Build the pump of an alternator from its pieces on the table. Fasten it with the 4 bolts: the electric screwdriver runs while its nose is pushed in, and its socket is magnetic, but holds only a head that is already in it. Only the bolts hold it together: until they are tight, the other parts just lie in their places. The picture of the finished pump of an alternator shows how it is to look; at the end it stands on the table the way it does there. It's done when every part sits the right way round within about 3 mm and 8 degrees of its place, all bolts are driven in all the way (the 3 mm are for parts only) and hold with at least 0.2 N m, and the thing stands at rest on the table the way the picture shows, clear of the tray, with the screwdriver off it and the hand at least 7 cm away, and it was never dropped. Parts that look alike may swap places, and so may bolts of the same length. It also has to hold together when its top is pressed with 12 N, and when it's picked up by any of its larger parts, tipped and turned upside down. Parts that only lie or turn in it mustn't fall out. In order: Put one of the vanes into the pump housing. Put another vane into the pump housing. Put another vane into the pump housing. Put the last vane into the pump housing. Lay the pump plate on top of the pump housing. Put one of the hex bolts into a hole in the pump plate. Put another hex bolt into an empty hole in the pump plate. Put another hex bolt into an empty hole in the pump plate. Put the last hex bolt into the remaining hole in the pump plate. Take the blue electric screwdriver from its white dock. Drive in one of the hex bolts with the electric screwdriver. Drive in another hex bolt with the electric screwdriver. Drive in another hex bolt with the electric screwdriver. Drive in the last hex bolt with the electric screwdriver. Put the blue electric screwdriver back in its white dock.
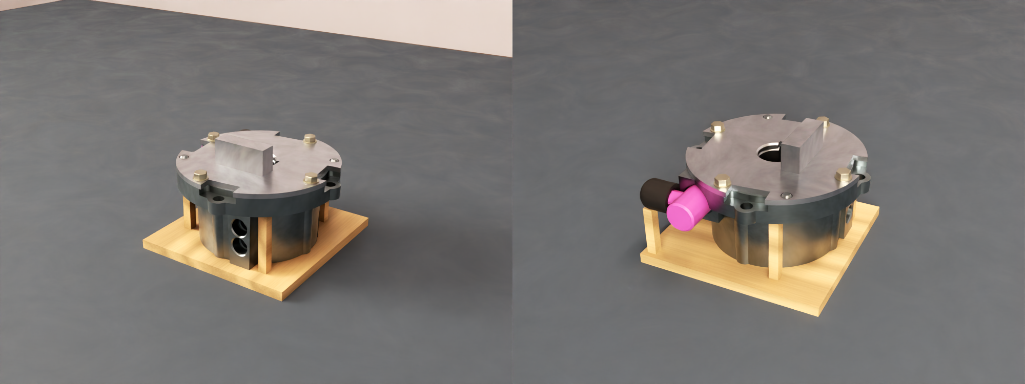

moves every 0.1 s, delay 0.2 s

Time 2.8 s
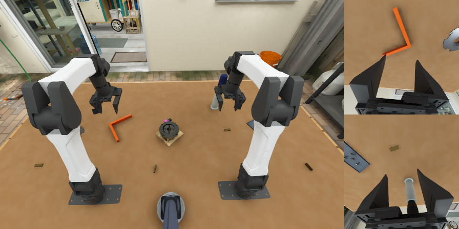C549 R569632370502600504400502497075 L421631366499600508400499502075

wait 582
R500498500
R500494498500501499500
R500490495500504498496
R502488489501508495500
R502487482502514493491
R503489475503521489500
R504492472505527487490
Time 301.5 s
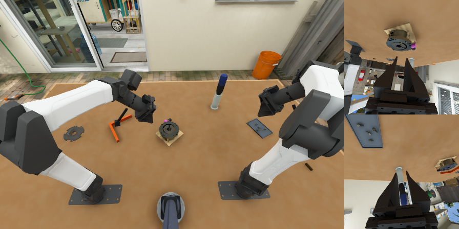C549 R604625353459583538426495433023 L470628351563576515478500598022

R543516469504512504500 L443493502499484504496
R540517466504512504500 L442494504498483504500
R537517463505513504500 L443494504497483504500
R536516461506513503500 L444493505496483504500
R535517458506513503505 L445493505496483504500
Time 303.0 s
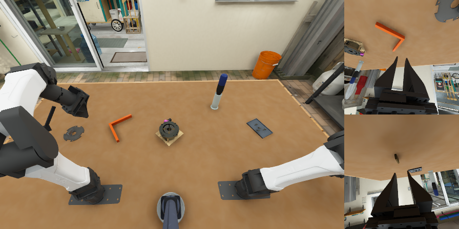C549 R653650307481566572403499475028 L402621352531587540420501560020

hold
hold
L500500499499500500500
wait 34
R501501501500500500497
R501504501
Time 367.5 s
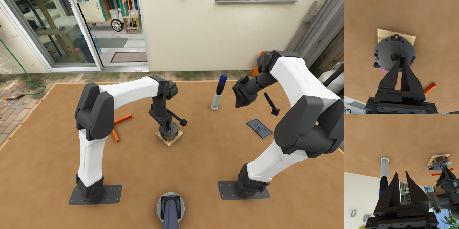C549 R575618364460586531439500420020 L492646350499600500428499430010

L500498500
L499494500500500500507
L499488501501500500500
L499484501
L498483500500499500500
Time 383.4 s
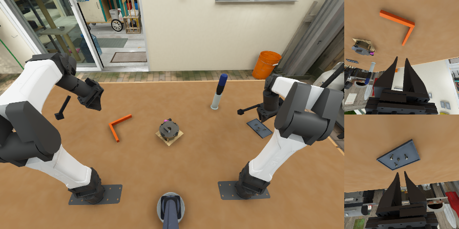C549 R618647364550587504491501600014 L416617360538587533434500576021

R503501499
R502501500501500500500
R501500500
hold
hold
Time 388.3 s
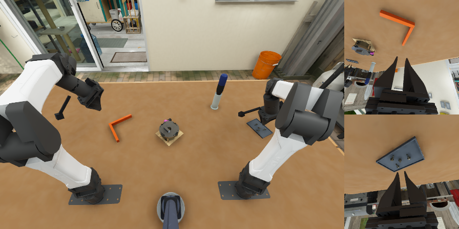C549 R620651363551586503494500600014 L416617360538587533434500576021

R500518500
R501514501
R501510501500501499497
R501507500
R501505500
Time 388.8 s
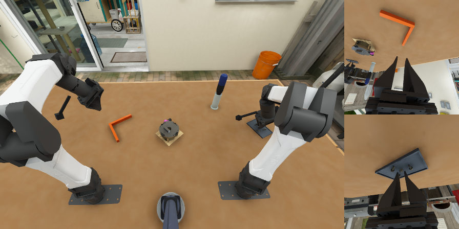C549 R620658363551586502496500600012 L416617360538587533434500576021

hold
hold
R501501500500501500496
hold
R501501500500500500497
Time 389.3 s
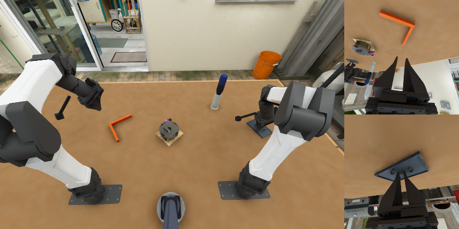C549 R619659363551586502496500600008 L416617360538587533434500576021

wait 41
R499499500
R497495500
R494491499501500501500
R486488500501499503500
R476487501502497505500
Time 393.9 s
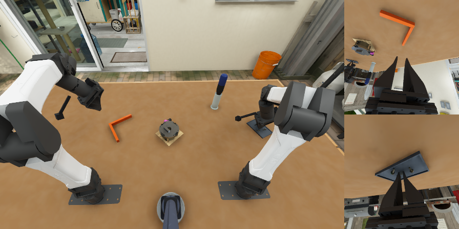C549 R619658363551586502496500600008 L416617360538587533435500576021

R463488500502495507500
R453489498501494508500
R445491497501493510500
R442493497501493511500
R441493497500492511500
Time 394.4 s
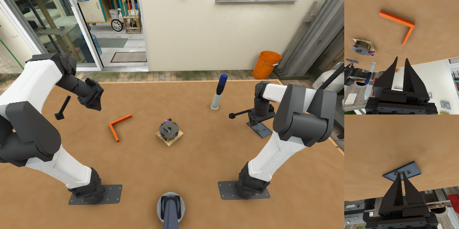C549 R602653363541591508487497599008 L416617360538587533435500576021

R441493497499492510500
R439491497499491510500
R439490498498491510500
R440491497497492510500
R440492497496492510500
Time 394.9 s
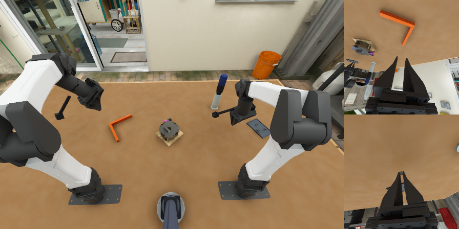C549 R574649363525596513473494596008 L416617360538587533435500576021

R440492496495492510500
R441491496494492509500
R441490496494493509500
R441490496494494508500
R441491496494494508500
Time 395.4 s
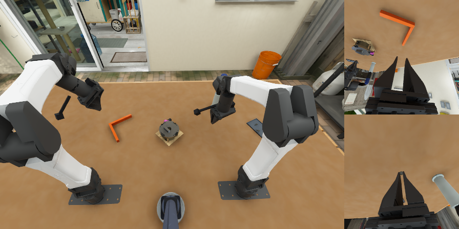C549 R546645361509599508461496592008 L416617360538587533435500576021

R440492497494495508500
R440493497493495507500
R443494496494496507500
R449495496494497506500
R459497496496498505500
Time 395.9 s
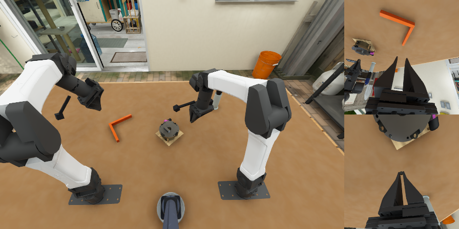C549 R518642360496600500453499588008 L416617360538587533435500576021

R468500497497499504500
R478502497
R487502497
R492502497500500501500
R495501498
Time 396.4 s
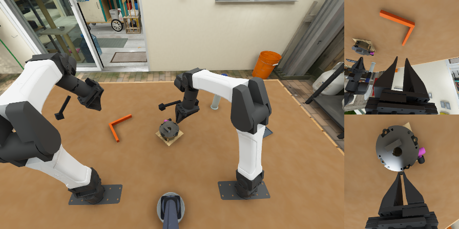C549 R505642359491600495451500587008 L416617360538587533435500576021

R497501498
hold
R499500500
hold
hold
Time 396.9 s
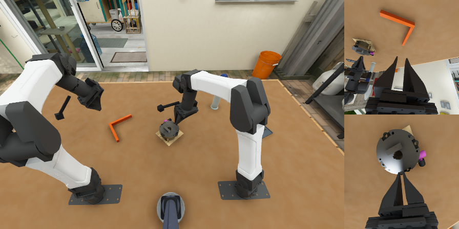C549 R504643358491600496451500587008 L416617360538587533435500576021

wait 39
R500500500502500500500
R501502500504499500500
R501504500505499500500
R500505501505499501500
R499506500
R497506499501500500500
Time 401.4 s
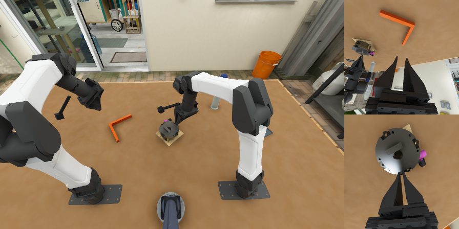C549 R504644358491600500450495587008 L416617360538587533435500576021

R496505498499500500500
R494504497498500502500
R497503498497500505500
R498502498495500508500
R499502498493500512500
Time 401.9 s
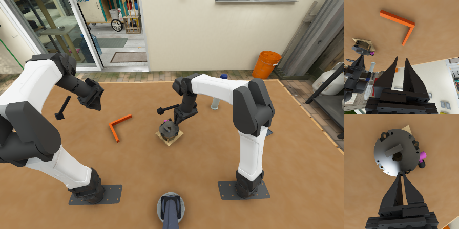C549 R503645358489599501450494587008 L416617360538587533435500576021

R499501499491500515500
R500501499490499517500
R500501500490499518500
R500501500490500518500
R500501500490500517500
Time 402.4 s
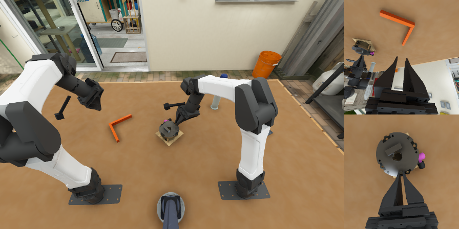C549 R504645358466593488452494587008 L416617360538587533435500576021

R501501500491500517500
R501501501491500517500
R501501500492500515500
R502501500492500513500
R503501500494500510500
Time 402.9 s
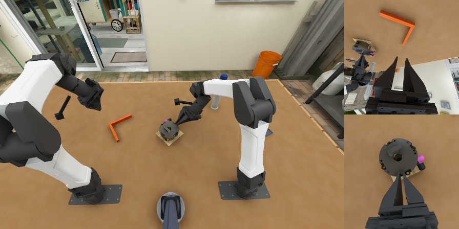C549 R504645358443579475453494588008 L416617360538587533435500576021

R503502500496500507500
hold
hold
hold
hold
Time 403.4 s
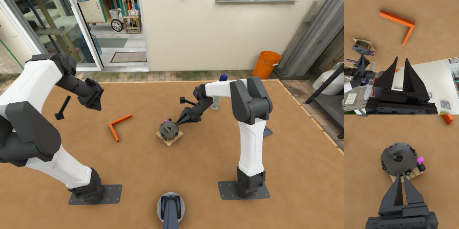C549 R504645359435570471454494589008 L416617360538587533435500576021

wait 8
R501502499500499499504
hold
R501501499500499499503
R501497499501499500500
R502494500
R501490500
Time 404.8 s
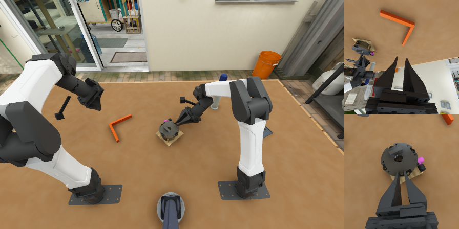C549 R505645358435570470454494588014 L416617360538587533435500576021

R501488500
R501489499
R500491499
R500494500
hold
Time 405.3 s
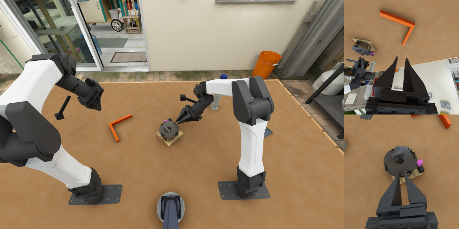C549 R505640358435570470453494588014 L416617360538587533435500576021

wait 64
R501500499
hold
hold
hold
hold
hold
hold
hold
hold
hold
hold
hold
hold
hold
hold
hold
hold
hold
hold
hold
hold
hold
hold
hold
hold
hold
hold
hold
hold
hold
hold
hold
hold
hold
hold
hold
hold
hold
hold
hold
hold
hold
hold
hold
hold
hold
hold
hold
hold
hold
hold
hold
hold
hold
hold
hold
hold
R501499500
R502497500501500499500
R505495500503499498500
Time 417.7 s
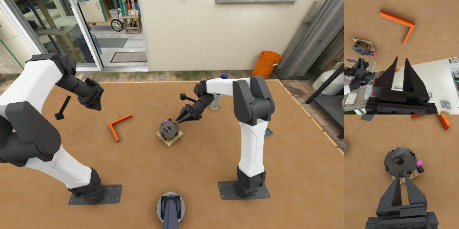C549 R505640358435570470453494588014 L416617360538587533435500576021

R512494501507497499500
R521494501512493499500
R531496501518489499500
R540499501523486499500
R547502501527483498500
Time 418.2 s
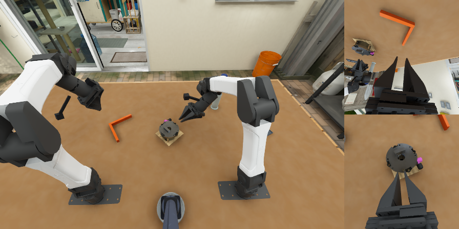C549 R512637359438575475446483583014 L416617360538587533435500576021

R553505501529480497500
R555507500528479495500
R555509500527478494500
R556509499526477493500
R556508500524475491500
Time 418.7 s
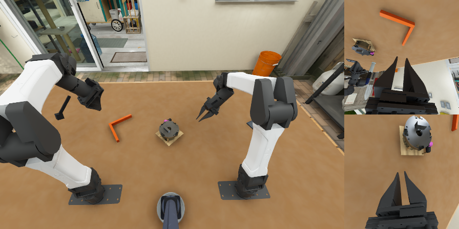C549 R536639360448585493423457548014 L416617360538587533435500576021

R556507501522474490500
R555507501521473489500
R556507500519472488500
R556507500517472487500
R558508499514471486500
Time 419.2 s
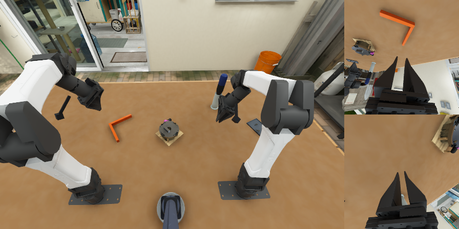C549 R562642360463593505407463497014 L416617360538587533435500576021

R558508499512470486500
R558509499508469486500
R558509499506468486500
R560509499504467486500
R559508500502468487500
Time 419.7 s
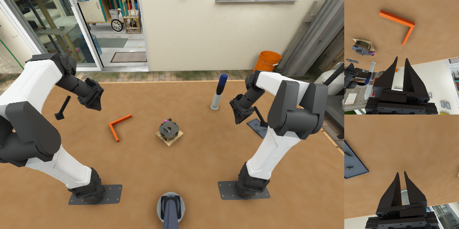C549 R588646360482598507415488449014 L416617360538587533435500576021

R554508500499471489500
R548508499498475491500
R538508498498481494500
R528507498498487496500
R519506497499493497500
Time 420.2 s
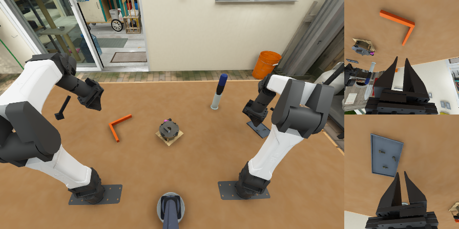C549 R612649359497600501444499417014 L416617360538587533435500576021

R512505497
R506504497
R504502499500499500500
hold
hold
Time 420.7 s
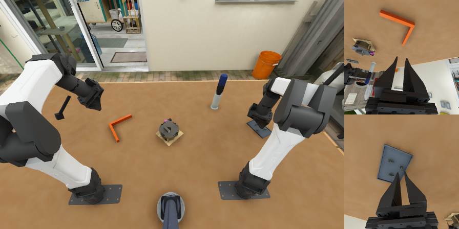C549 R617651358499600500449499414014 L416617360538587533435500576021

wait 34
R500502500
R500504500
R500508500
R500513501
R500515501
